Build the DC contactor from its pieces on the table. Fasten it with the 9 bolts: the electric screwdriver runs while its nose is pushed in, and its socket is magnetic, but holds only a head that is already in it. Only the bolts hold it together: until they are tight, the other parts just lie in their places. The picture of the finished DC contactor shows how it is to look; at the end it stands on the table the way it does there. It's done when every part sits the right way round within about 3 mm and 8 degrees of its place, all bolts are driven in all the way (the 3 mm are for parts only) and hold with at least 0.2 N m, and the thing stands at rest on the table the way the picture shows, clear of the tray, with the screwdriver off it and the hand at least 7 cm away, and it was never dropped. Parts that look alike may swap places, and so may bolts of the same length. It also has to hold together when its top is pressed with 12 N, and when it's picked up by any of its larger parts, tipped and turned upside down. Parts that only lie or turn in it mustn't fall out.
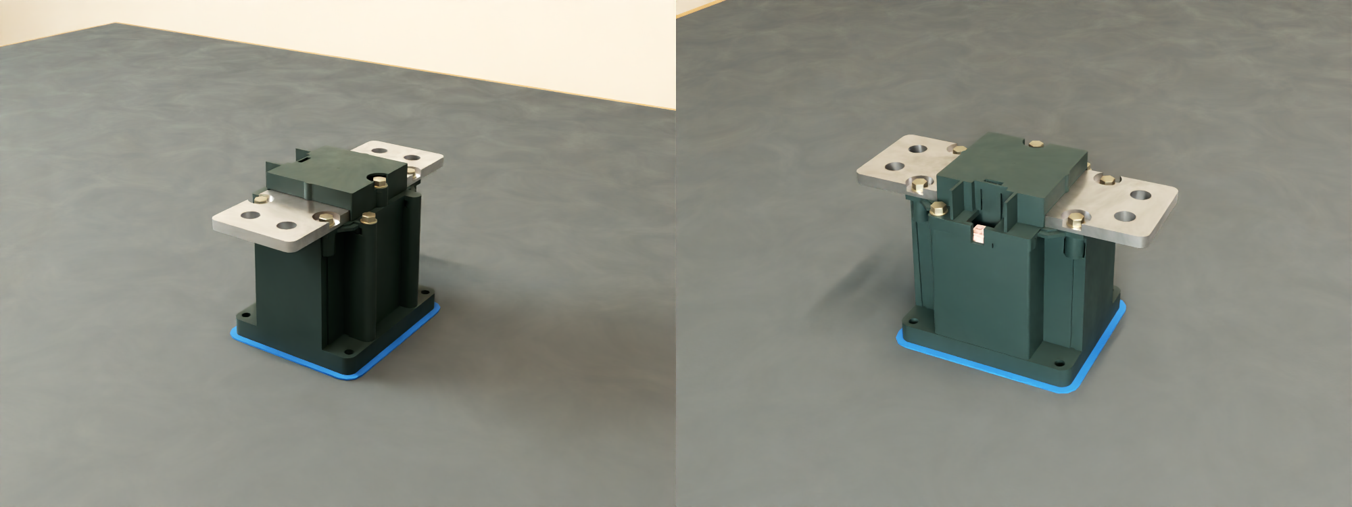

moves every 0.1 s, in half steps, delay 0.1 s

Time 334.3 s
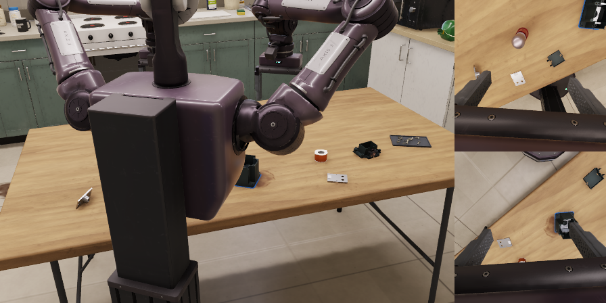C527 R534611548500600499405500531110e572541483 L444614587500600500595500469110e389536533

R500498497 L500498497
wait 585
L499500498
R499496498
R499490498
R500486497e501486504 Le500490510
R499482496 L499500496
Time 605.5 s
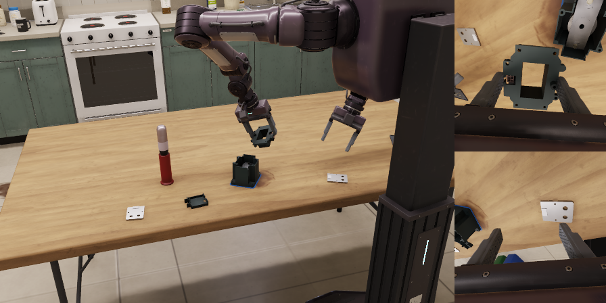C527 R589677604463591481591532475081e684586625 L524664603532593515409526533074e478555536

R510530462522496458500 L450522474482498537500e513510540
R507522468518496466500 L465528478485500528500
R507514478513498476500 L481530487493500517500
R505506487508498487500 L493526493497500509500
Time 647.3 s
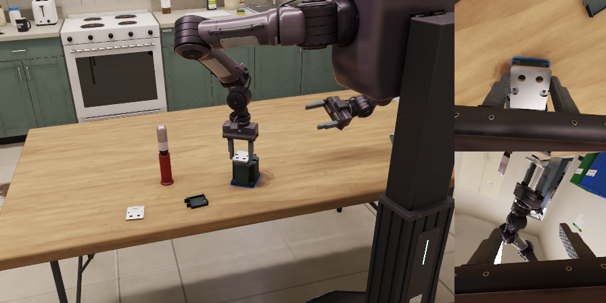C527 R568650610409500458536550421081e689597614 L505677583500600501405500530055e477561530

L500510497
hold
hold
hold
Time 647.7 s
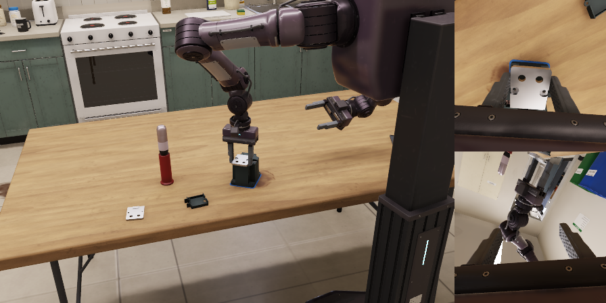C527 R568649610409500458536550421081e689597614 L505679583500600501405499530055e477563532

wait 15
L502502499
L502506499
L500508497
L500510497
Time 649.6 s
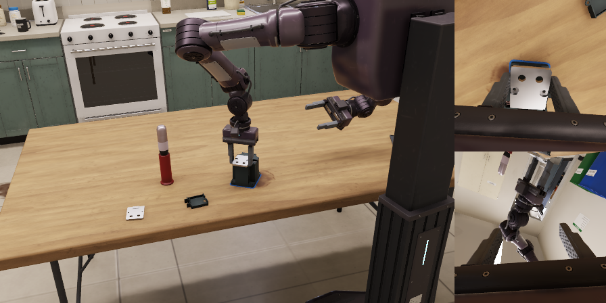C527 R568649610409500458536550421081e689597614 L505680583500600501405499530055e478563532

L500506497
hold
hold
hold
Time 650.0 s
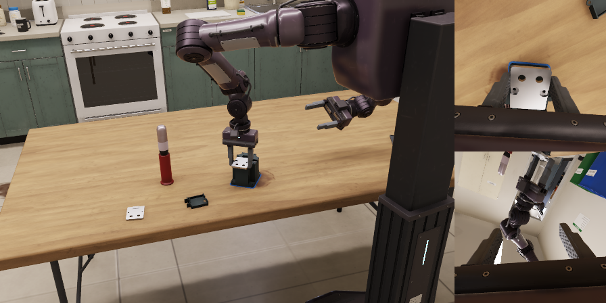C527 R568649610409500458536550421081e689597614 L505682583500600501405499530055e478564533

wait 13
L502500499
L502502499498500501500
L502502499
hold
L502500499
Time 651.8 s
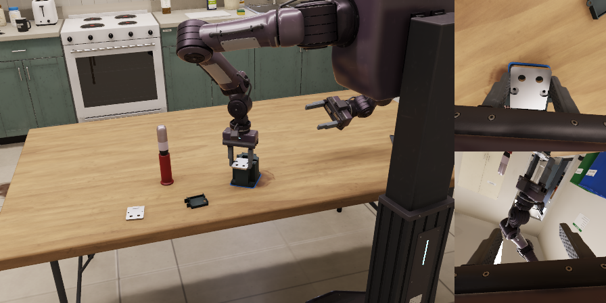C527 R568649610409500458536550421081e689597614 L505683583499600500405499530055e478564534

L502500499
L502500499
hold
hold
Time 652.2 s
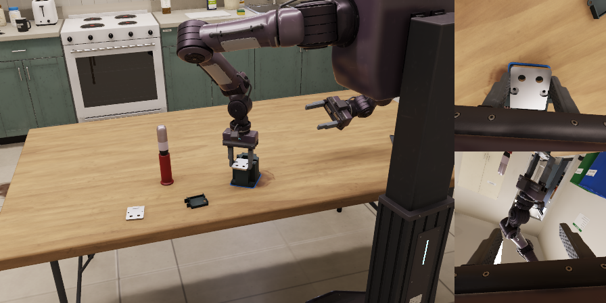C527 R568649610409500458536550421081e689597614 L505683583499600500405499530055e478564534

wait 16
L502494499
L502492499
L502496499503502500500
hold
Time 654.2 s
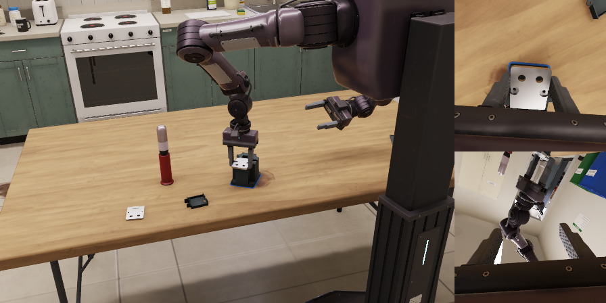C527 R568649610409500458536550421081e689597614 L505682583499600500405499530055e478564534

L502500496
L500502497
L502502499
R502500499 L500502500
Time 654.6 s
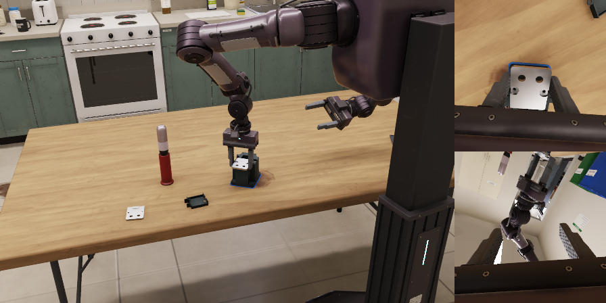C527 R568649610409500458536550421081e689597614 L505683583499600501405499531055e478564533

hold
hold
hold
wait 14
L500496500
